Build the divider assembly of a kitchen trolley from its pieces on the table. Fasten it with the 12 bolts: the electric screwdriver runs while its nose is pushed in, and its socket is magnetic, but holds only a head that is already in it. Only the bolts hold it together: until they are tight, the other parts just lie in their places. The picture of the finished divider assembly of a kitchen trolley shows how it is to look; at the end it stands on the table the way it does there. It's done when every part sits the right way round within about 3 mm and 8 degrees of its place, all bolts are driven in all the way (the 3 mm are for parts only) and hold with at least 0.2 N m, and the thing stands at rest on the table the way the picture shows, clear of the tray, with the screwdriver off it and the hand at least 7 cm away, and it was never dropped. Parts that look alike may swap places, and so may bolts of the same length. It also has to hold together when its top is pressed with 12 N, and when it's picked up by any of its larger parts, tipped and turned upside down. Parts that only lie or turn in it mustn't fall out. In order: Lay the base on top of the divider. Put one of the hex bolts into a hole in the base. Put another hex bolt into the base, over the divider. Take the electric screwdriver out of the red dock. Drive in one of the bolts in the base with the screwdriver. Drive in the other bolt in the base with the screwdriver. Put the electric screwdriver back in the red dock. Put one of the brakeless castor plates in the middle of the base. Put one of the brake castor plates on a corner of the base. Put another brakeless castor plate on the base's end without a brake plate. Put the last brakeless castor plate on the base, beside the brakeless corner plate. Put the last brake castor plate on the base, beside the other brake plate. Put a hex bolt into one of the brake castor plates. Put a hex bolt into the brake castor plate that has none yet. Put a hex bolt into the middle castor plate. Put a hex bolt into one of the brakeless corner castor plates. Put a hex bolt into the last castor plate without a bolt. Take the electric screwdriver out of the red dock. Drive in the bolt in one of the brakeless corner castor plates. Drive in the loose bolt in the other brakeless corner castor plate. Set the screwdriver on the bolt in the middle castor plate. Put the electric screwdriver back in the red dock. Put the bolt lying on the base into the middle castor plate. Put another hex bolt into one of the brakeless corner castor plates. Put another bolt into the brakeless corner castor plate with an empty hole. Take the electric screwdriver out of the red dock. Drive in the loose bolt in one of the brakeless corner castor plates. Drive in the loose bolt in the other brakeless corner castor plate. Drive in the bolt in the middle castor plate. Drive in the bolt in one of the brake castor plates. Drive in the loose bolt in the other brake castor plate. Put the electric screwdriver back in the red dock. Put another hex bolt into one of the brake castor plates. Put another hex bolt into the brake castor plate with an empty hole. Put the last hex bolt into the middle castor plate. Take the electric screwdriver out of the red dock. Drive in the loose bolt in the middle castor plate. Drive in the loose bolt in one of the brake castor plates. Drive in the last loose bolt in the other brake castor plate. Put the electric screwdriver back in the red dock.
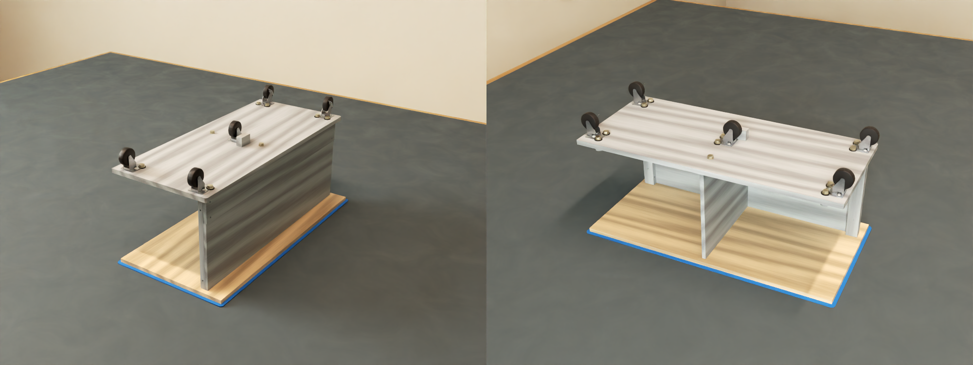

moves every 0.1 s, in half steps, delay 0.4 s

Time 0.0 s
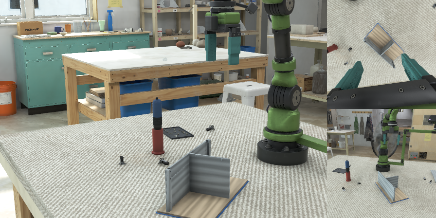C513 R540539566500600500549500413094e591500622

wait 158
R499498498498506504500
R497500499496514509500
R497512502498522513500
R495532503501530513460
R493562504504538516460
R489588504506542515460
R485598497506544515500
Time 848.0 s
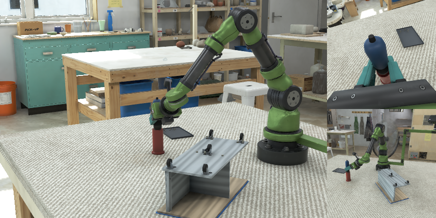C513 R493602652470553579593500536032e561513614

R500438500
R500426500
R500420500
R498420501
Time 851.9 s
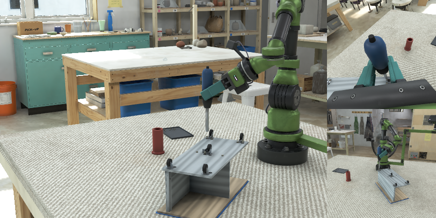C513 R531567590420553528533500594032e605499636

R501504502
hold
R501500502
R498500504
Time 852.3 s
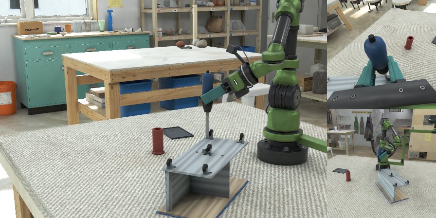C513 R531569590420553528533500594032e604499635

R496500500
R494500497
R497500495
R501500495
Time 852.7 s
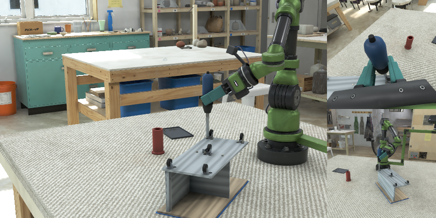C513 R531570590420553528533500594032e604499635

R505502497
R507500500
R502500503
R499500505
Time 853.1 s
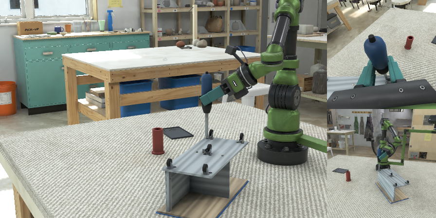C513 R530570590420553528533500594032e604499634

R496500505
R494500501
R496500498
R499500494
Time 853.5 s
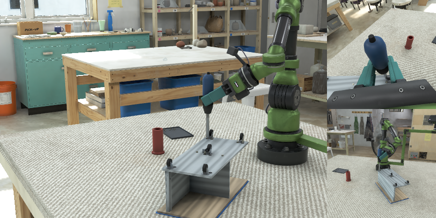C513 R531570590420553528533500594032e604499634

R501500495
R502500496
R504500500498498501500
R504502502
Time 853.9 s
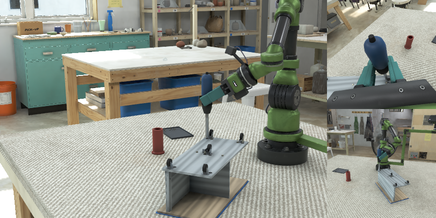C513 R530570590421554528533500594032e604499635

R500502504
R498502504
R497502502
R497502499
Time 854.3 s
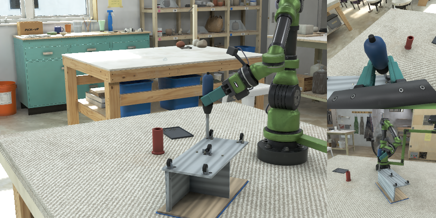C513 R531570590420553528532500595032e604499634

R499504498
hold
R500504500
hold
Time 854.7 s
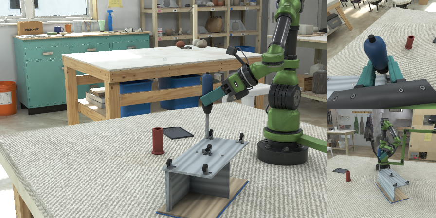C513 R531570590420553527532500595032e604499635

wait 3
R500504500
R500506500
R500508500
R500508500
R500508500
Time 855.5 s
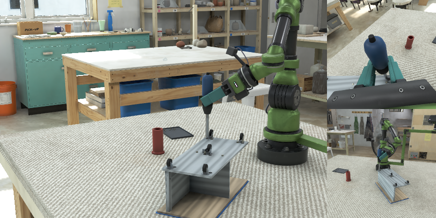C513 R531571590420553528533500595032e604499634

hold
R498508501
hold
hold
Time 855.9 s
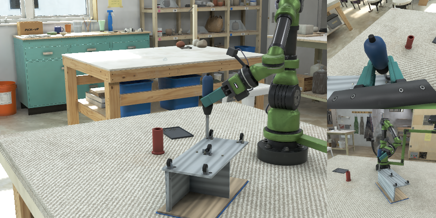C513 R531571590420553528533500595032e604499634

hold
R500508500
hold
hold
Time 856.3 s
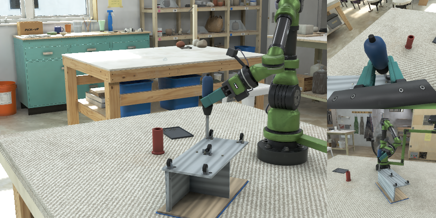C513 R531571590420553528532500595032e603499634

R498508501
hold
hold
hold
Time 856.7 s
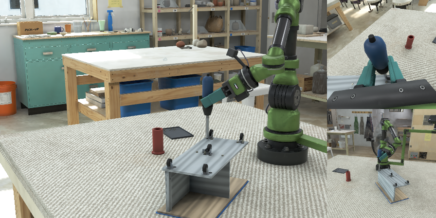C513 R531572590420553528533500595032e603499634

hold
hold
hold
hold
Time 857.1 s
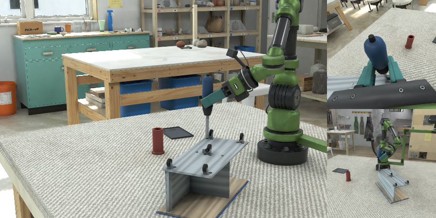C513 R531572590420553528532500595032e603499634

hold
hold
R500508500
hold
